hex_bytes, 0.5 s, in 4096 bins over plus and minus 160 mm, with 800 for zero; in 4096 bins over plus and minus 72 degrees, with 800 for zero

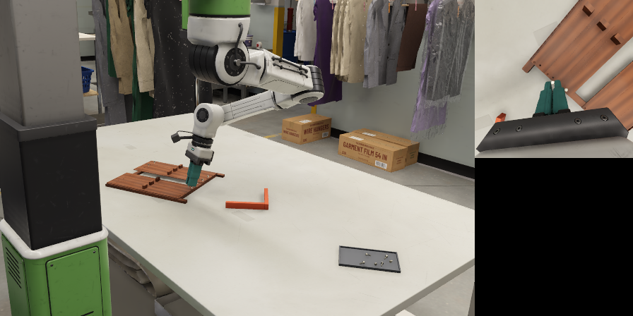R -133 601 1545, -23 96 -13, -47 0 88, 6. Base. Camera 644, 1 32 95, 100 -3 0

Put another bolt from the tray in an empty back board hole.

834804861800800800FFF800800800
